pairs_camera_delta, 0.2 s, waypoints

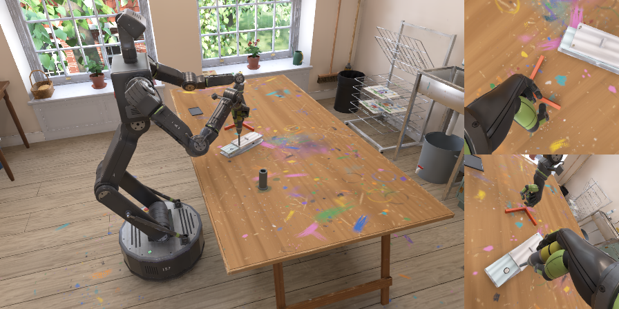R 33 -166 1709, 2 83 55, 42 -51 75, 26, tips 16 28 123, 24 67 125, 6 70 125, -10 43 56, -22 42 51. L 10 -239 2003, -59 80 15, -79 -53 -31, 3, tips 18 -34 106, 18 -60 108, 7 -44 74, -10 -40 66, -21 -39 60. Base. Camera 980, -3 -84 -55

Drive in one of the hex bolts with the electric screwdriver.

R: position x=-1 y=+6 z=+3 rotation rx=-0.3 ry=-0.1 rz=+0.3 grip=-15 thumb thumb_x=+2 thumb_y=+25 thumb_z=-9 index index_x=-2 index_y=-13 index_z=-4 middle middle_x=-1 middle_y=-15 middle_z=-6 ring ring_x=+0 ring_y=-1 ring_z=-1 little little_x=+0 little_y=+0 little_z=+0 | L: position x=+0 y=+0 z=+0 rotation rx=+0.1 ry=+0.0 rz=+0.0 grip=-1 index index_x=+0 index_y=+0 index_z=+0 middle middle_x=+0 middle_y=+0 middle_z=-1 ring ring_x=+0 ring_y=+0 ring_z=+0 little little_x=+0 little_y=+0 little_z=+0 | base forward=+0 left=+0 turn_left=+0.0
